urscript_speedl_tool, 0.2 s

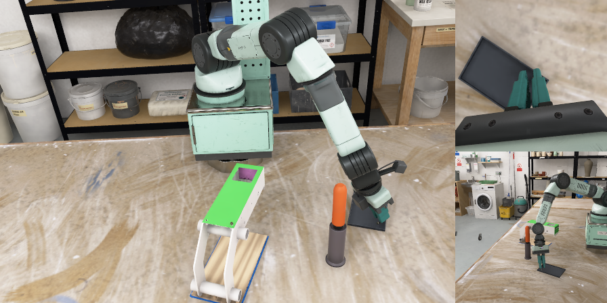R 344 785 879, 39 91 16, 39 0 -92, 10. Camera 1579, -4 54 84, 100 8 0

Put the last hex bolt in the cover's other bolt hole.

speedl(in_tool([-0.009, 0.000, 0.019, -0.02, 0.00, 0.04]), a=5)
rq_move(227)
